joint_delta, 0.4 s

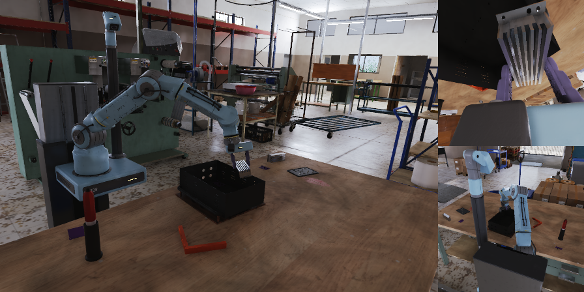R joints -22 49 22 72 -49 60 -105, 635 349 170, 28 2 -96, 59 79 18, 46. Torso joints 481. Base. Camera 1324 -481 559, -66 70 -28, 72 70 4

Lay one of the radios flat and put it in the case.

R564508570515510441346494 B500500500
